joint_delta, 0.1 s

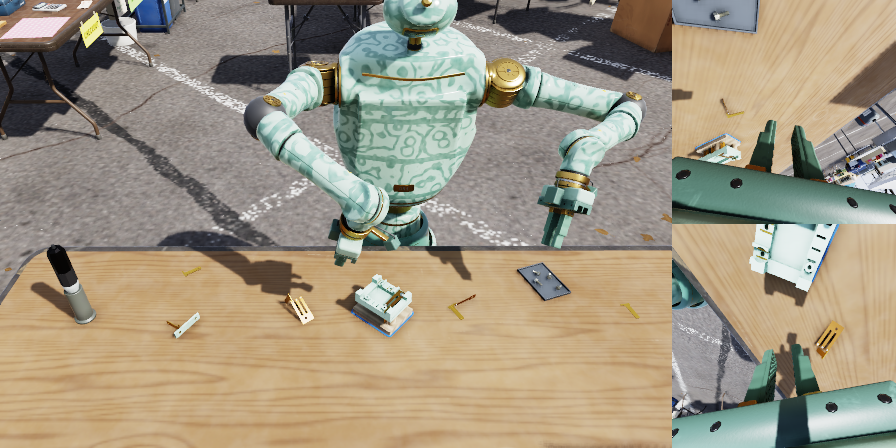R joints 113 24 -116 81 -106 113 -66, 508 -185 913, -30 -21 -93, 95 -19 -26, 20. L joints 68 77 -60 128 86 -67 -4, 505 282 951, 56 -29 -78, 82 33 47, 20. Torso joints 260. Base. Camera 1359 -204 1695, -78 1 -63, 1 100 0

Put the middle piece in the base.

R472493459407479521581500 L596414448477635277555500
